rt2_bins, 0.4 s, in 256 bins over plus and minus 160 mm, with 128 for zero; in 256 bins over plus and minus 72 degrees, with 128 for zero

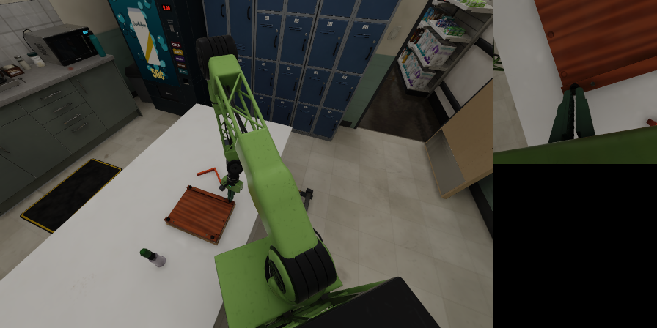R 510 93 57, -27 24 -93, 70 71 -2, 6. Base. Head -19 50. Camera 13 169 964, 61 -21 -77, -33 -94 0

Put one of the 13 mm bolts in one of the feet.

0 128 128 126 128 128 128 255 128 128 128 128 128
